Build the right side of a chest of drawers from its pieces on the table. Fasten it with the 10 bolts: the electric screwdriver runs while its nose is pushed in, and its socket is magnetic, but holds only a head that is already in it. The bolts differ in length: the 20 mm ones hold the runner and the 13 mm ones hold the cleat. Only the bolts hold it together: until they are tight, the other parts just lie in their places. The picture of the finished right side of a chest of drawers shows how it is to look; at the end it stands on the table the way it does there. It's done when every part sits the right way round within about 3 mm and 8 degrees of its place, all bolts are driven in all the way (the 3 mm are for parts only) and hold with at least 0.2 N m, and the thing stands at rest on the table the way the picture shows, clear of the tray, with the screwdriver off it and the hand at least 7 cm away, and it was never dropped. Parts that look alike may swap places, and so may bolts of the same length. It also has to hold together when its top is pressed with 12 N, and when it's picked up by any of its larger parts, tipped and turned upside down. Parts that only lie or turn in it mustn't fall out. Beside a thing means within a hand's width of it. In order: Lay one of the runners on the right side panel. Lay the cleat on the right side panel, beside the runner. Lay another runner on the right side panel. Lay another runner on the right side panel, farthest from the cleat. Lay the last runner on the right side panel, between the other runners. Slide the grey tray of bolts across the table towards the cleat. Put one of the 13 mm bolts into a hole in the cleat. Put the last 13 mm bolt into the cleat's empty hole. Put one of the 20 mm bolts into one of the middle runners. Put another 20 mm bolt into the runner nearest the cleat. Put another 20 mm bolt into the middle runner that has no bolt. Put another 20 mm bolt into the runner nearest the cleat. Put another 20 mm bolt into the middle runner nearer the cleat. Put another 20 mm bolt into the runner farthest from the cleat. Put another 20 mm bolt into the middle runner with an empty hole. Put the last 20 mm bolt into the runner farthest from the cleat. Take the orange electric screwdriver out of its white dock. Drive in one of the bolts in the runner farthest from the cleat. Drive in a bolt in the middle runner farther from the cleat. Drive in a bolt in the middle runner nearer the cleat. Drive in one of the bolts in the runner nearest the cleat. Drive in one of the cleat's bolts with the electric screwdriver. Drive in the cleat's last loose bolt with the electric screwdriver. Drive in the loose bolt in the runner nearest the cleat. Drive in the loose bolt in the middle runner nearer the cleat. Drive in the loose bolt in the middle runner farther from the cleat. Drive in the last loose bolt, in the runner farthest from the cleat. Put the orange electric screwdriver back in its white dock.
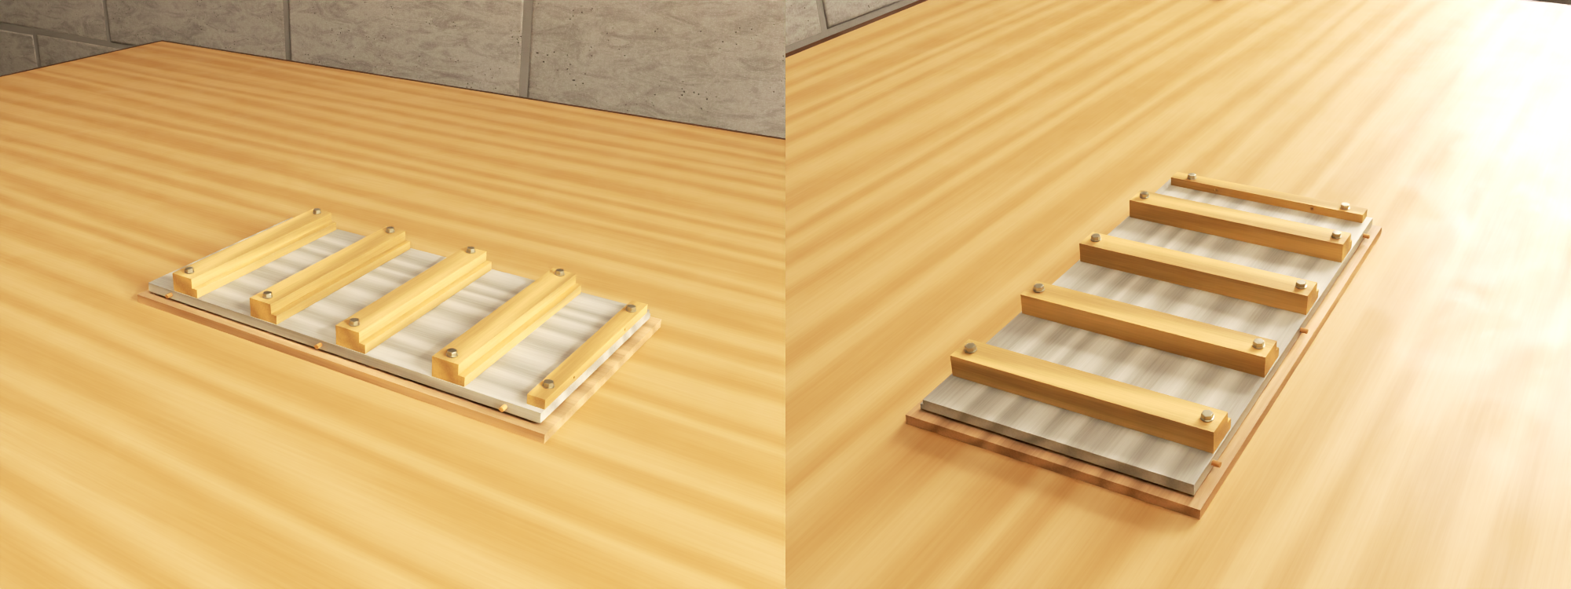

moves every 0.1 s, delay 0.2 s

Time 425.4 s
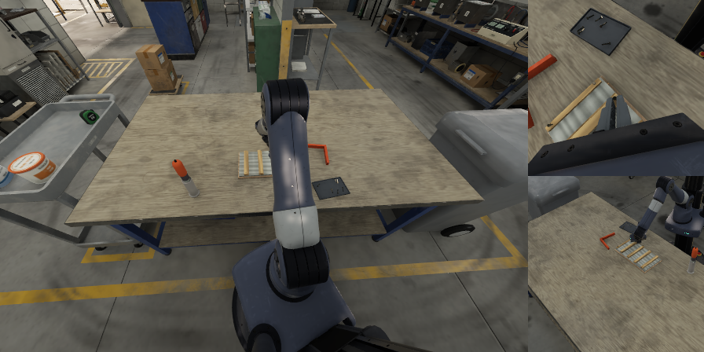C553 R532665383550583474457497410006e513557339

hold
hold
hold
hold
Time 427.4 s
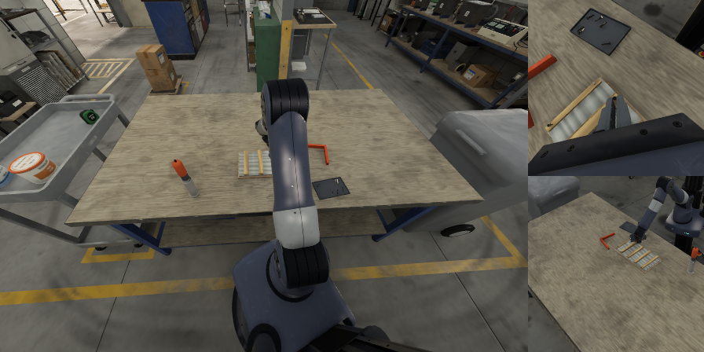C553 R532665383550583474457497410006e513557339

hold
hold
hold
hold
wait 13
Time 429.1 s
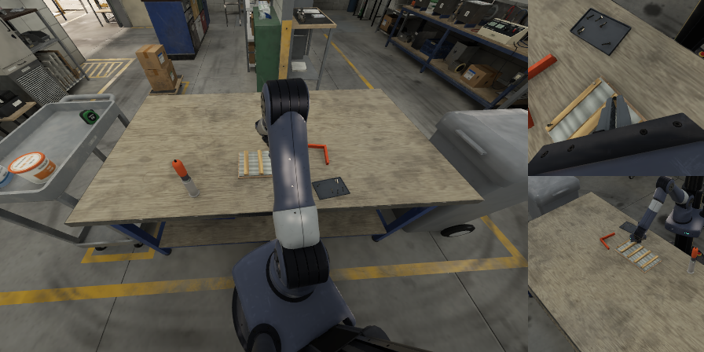C553 R532665383550583474457497410006e513557339

R500501499
R501503499
R501503499
R501501499500500500514
R500500499500500500508
hold
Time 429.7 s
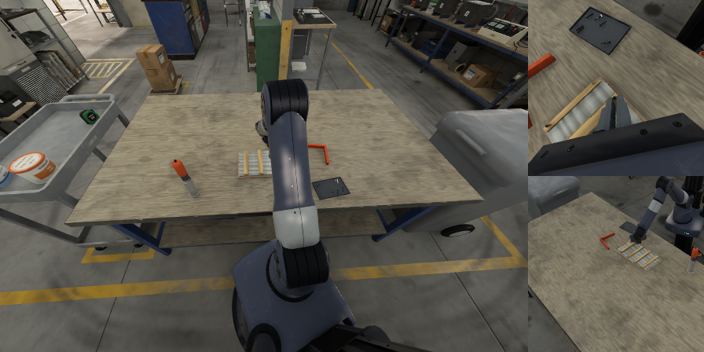C553 R532666383550583474457497410006e513558339

R500499500
hold
hold
R501497499
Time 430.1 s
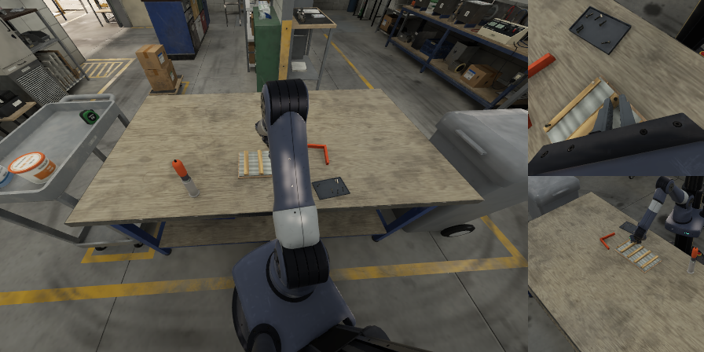C553 R532666383550583474457497410014e513558340

R501495499
R501492499
R500487499
R501483499500499499500
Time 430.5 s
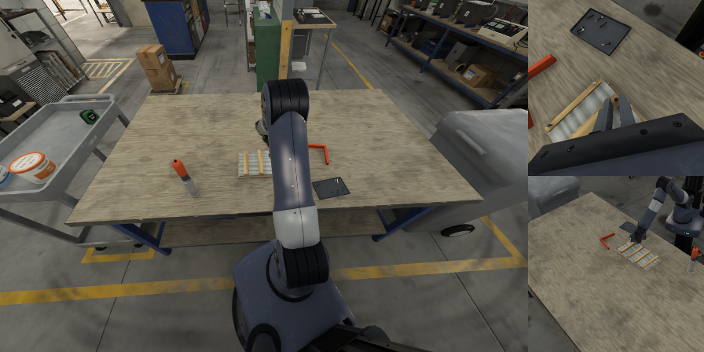C553 R532665383550583474457497410014e513557339

R504483496497493498500
R508487492494485496500
R511492490491479495500
R512496491488477494500
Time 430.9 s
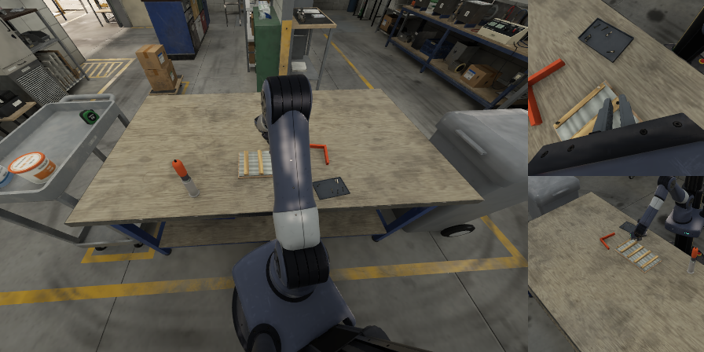C553 R533659382553581475464495407014e513554336

R512499492487477494500
R510500492486477494500
R508499492485476494500
R507498493485477494503
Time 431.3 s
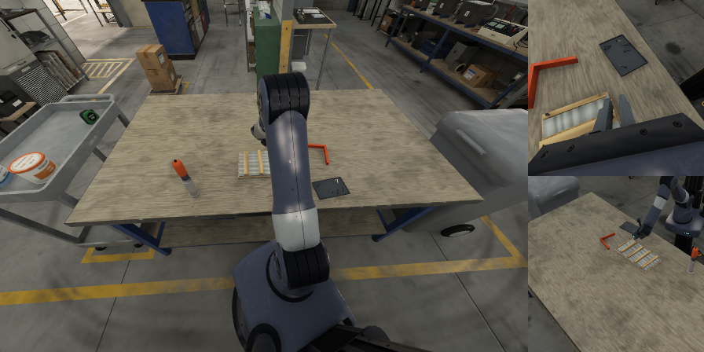C553 R538657378567572483497480402014e511552334

R507498493485478494500
R507498494484478494497
R508498494483478495500
R508498495483479495500
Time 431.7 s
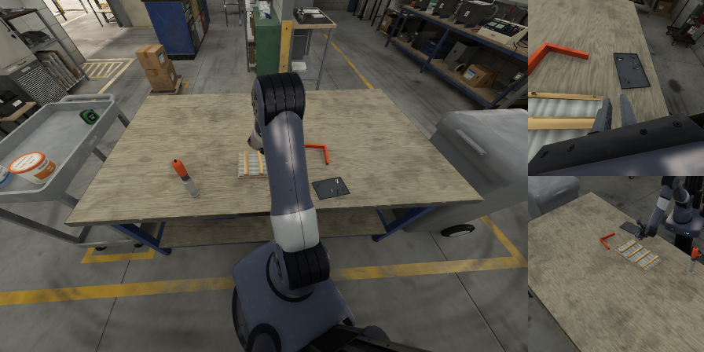C553 R541657376578562493526457414016e509552332

R507498495483479494500
R507499494482479494500
R507500494482480494500
R507500495482480493500
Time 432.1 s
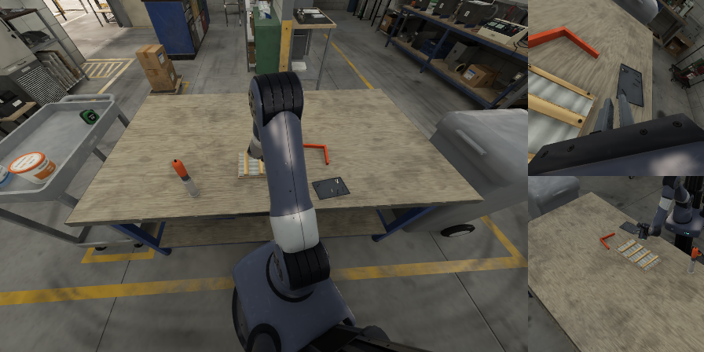C553 R544656374584555504545434440013e507551331

R506500495482480493500
R506501495482481494500
R506500495481481494500
R506500496481481494500
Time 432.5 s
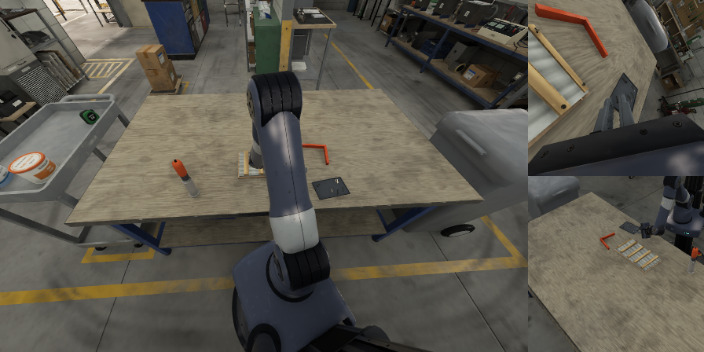C553 R547656372586549515551418476013e506550331

R505500496481481493500
R505500495481481493503
R505501495481481493500
R505501495481481493496
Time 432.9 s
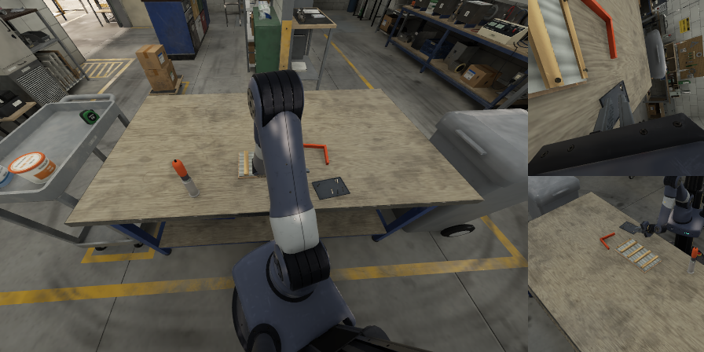C553 R549657370585546526543411515013e507550330

R505502496481481493500
R505502496481481492500
R505502495481481492500
R504502495481481492500
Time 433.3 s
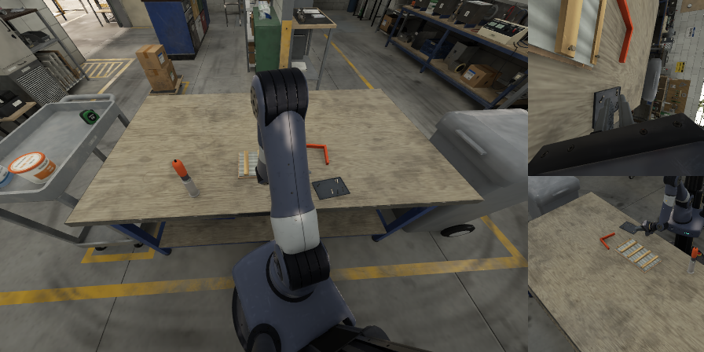C553 R551658368581546537524417550012e509548328

R504503495481481493500
R504503495481481492500
R505502494482481492500
R505502494482481492500
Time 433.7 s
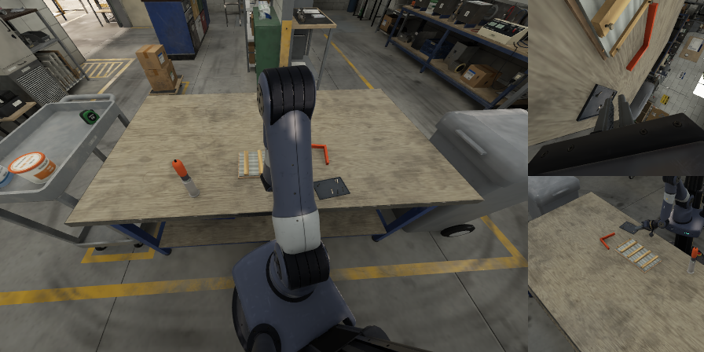C553 R553659366574549546497434575012e512547327

R505502494482481492500
R505502494482480492500
R506502493482480492500
R506503493483480493503
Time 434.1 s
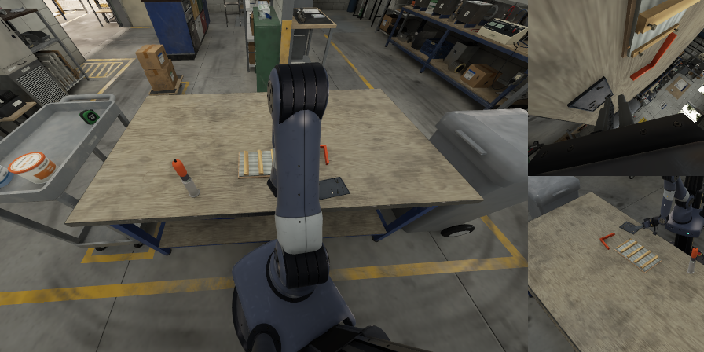C553 R555660364566553552466459585012e516545326

R506504492484480493500
R506504492485481493500
R506506493486483493496
R506508494489486495500
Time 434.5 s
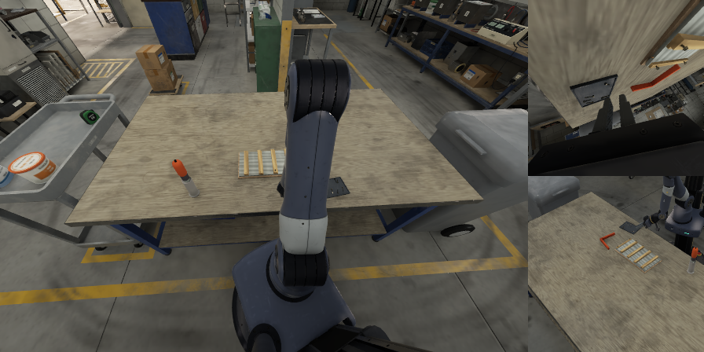C553 R555659360557560556439486578015e520540322

R505513497493491497500
R504516500
R502512501
hold
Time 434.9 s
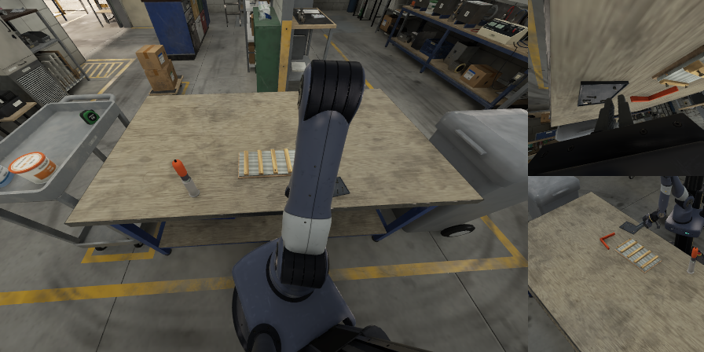C553 R557664358552564556426500567011e526541323

hold
hold
hold
hold
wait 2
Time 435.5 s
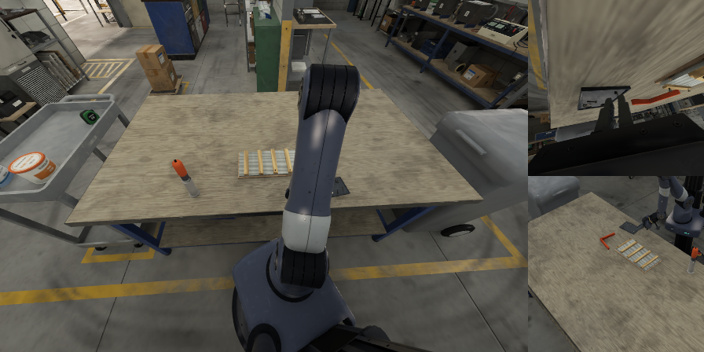C553 R557666358552564556426500568011e527544327

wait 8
R503501503
R507503507
R510505510500499500500
R510507510
R508507508
R505506506
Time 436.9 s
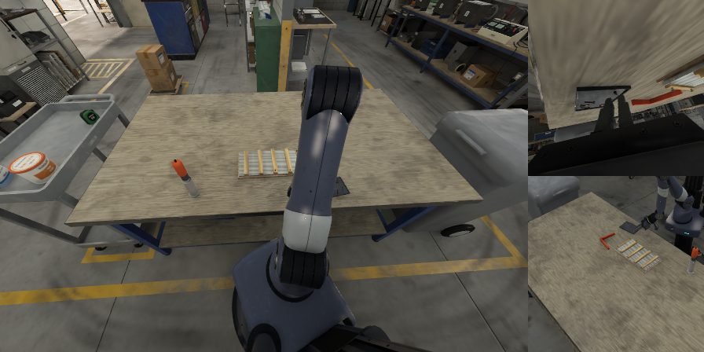C553 R560667361551564557426500567011e530545328

R503505503
R501503501
R500502499
R499502499500500500490
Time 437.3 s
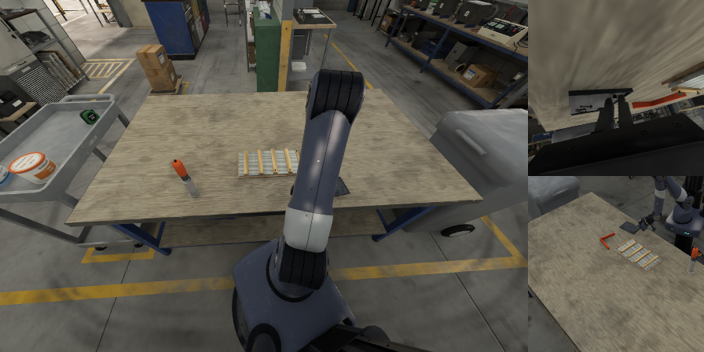C553 R562670364551564557426500567011e532548331

hold
hold
hold
R500500499
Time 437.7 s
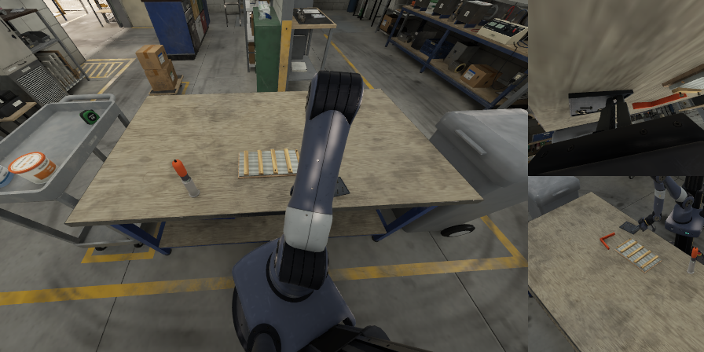C553 R562670364552564557426500567006e532549332

hold
hold
R500500500
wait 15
R500499500
R499492500
R497484500501501501500
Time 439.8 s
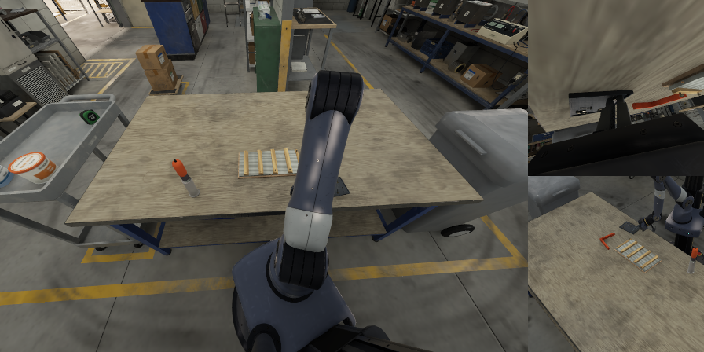C553 R562670364551564557426500567006e532548332

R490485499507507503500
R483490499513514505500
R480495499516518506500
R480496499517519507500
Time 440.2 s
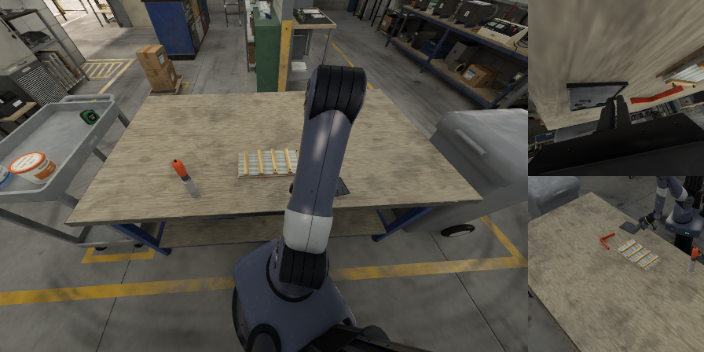C553 R560666364552563557429496570006e529544328

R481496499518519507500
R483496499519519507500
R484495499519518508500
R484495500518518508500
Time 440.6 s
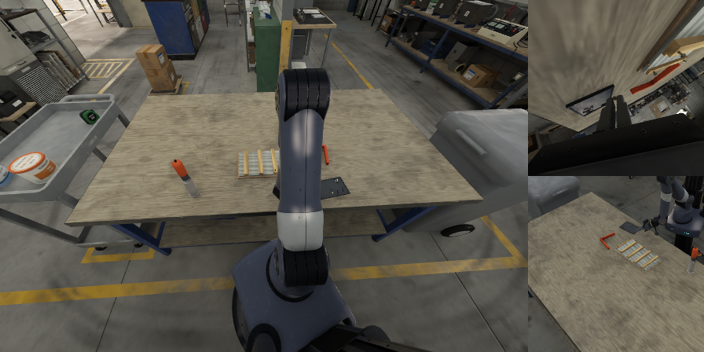C553 R551664364563554556452470582007e515547332

R485495500519518508500
R485496500520518508500
R486497500520517508500
R486498499519517508500
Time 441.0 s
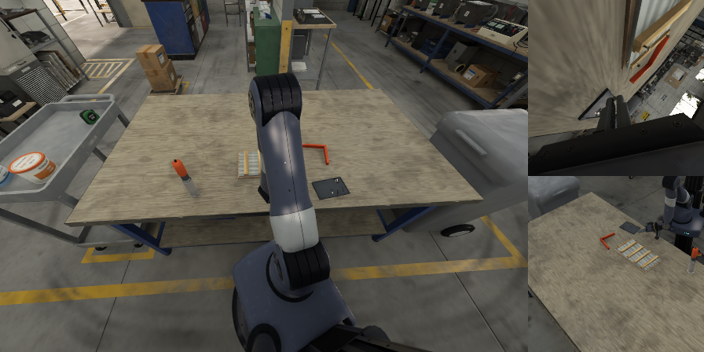C553 R547664364571546554478442578006e506552333

R486498500520517508500
R487497501520517508500
R488497501520517509500
R488497501520517509500
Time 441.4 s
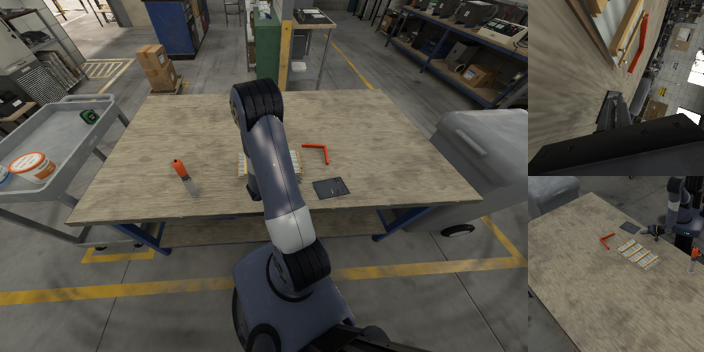C553 R541663364579540547505420559006e497555332

R487497502520517508500
R488497502520517508500
R489497502520517508500
R490496502520517508500
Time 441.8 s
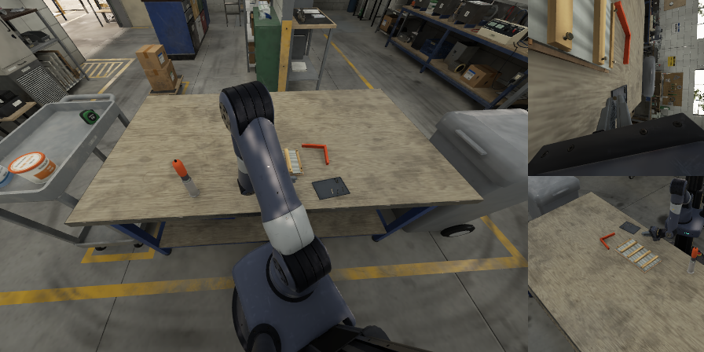C553 R535662365585538538528408528006e492556331

R489497502520517508500
R489497502520517508500
R489497503520518508500
R489497503520518508500
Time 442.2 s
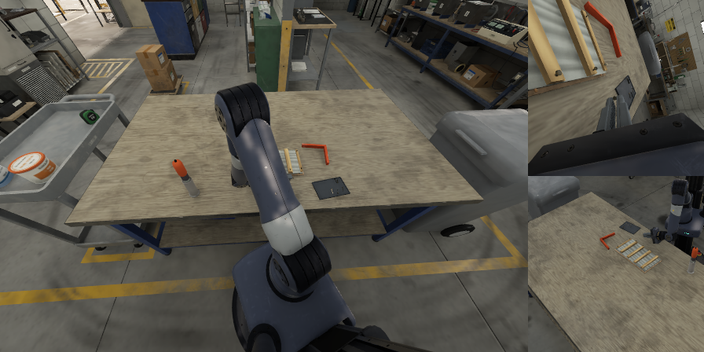C553 R530660365588539527542410491006e490556330

R489497503520518507500
R490498503519518507500
R490498502518518507500
R489498503519519508500
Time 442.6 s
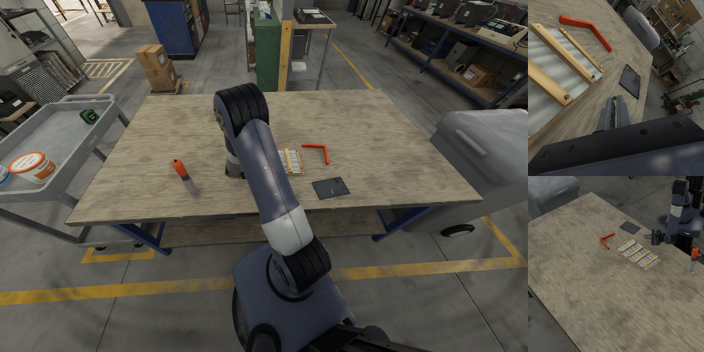C553 R525659367589543515545424453006e490556330

R488498504519519508500
R489499505518519507500
R488498505517520507500
R487498505517521508500
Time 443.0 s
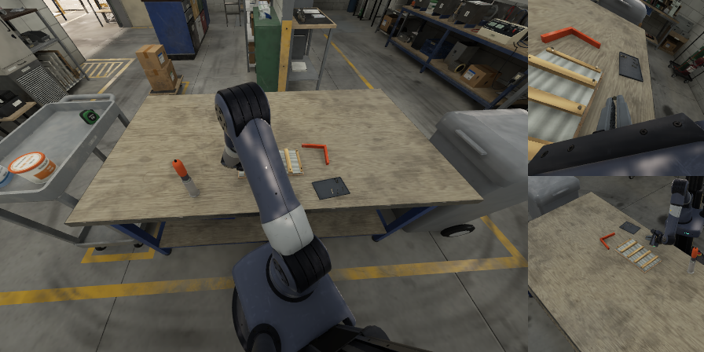C553 R520658368586550503534446423006e491556330

R488498506516521508500
R489499507515521507500
R488499507515522507500
R486498507514522507500
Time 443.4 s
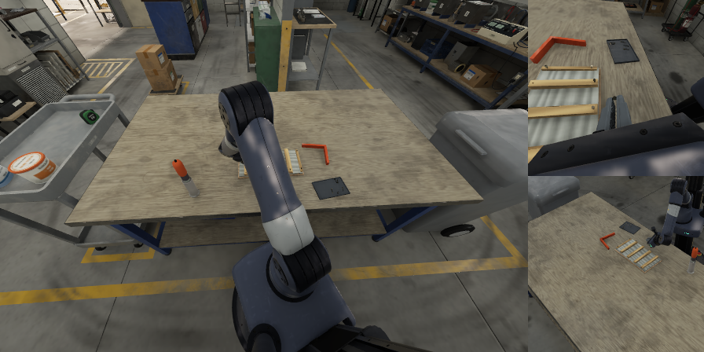C553 R514658371579561491512471405006e493556330

R484497508513524507500
R483498509512524507500
R482499511511524507500
R480500512510524507500
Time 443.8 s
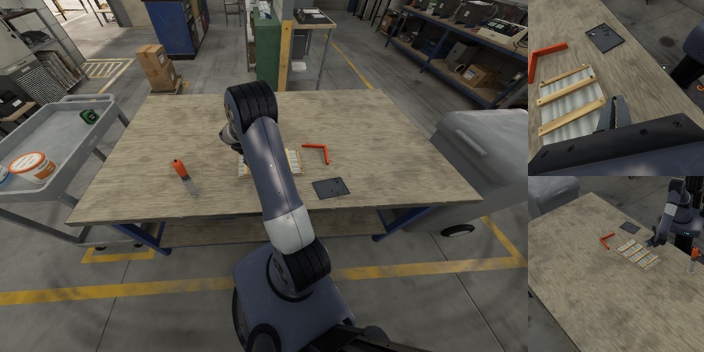C553 R507657374567571480480491402006e495556332

R481505511507520506500
R483509509505516505500
R491512505503509503500
R497512501501503501500
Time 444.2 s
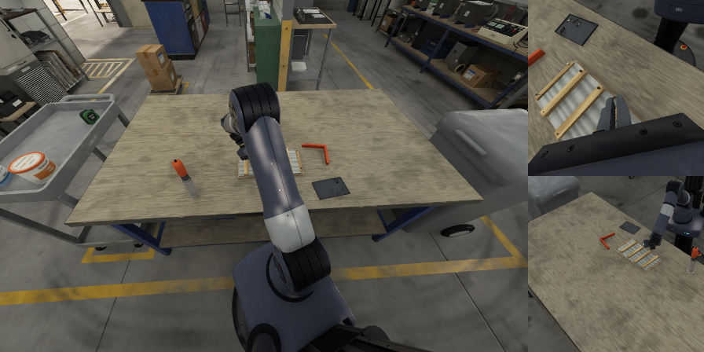C553 R499658379551581470449501414006e496559335

R500508499
hold
hold
hold
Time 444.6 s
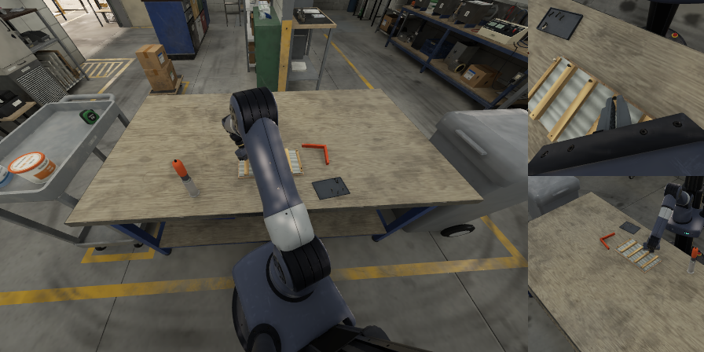C553 R496663381547582468441501419006e496562338

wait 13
R501500499
R501501499501500500500
R502502499502500500500
R501502499
R501502499
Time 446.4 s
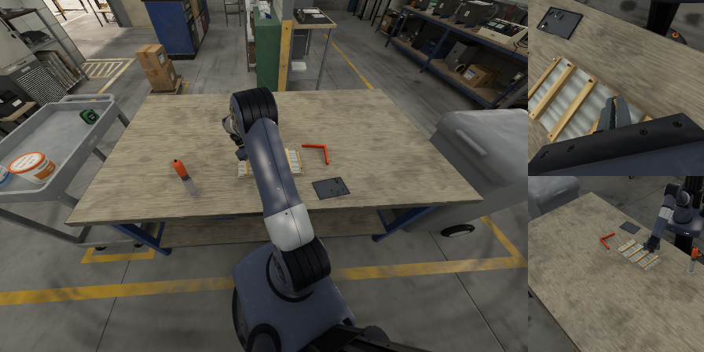C553 R496663381547583468442502419006e496562338

R501502500
R501501500
hold
R500501499
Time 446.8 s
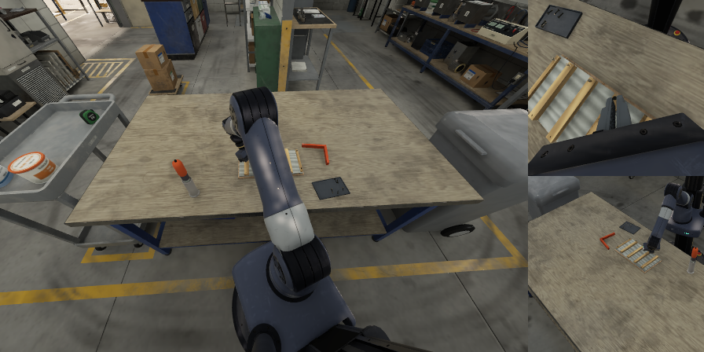C553 R497664380547583469442503419006e496562338

hold
R501501500
R501500500
R500500500
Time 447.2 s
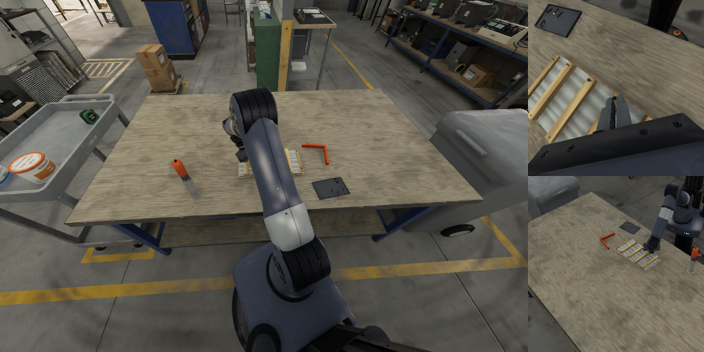C553 R496665380547583469442503419006e496562338

R500500499
R501501499
hold
hold
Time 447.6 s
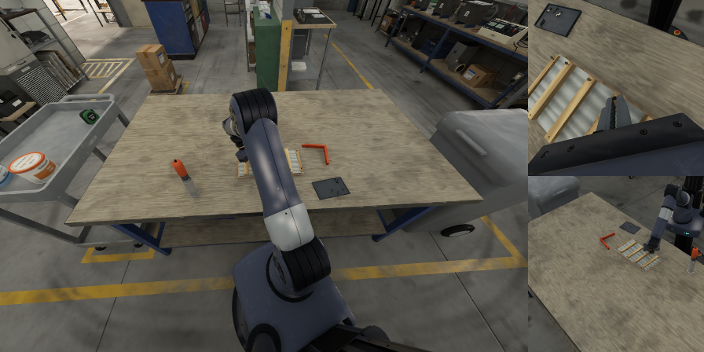C553 R496665381547583469442503419006e495563339

hold
hold
hold
hold
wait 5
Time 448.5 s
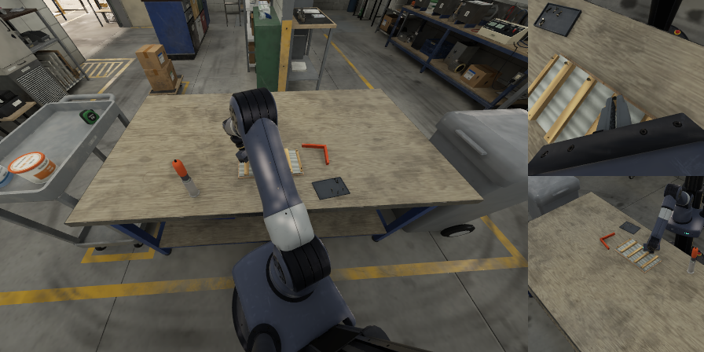C553 R497665381547583469442503419006e496563339

hold
hold
hold
hold
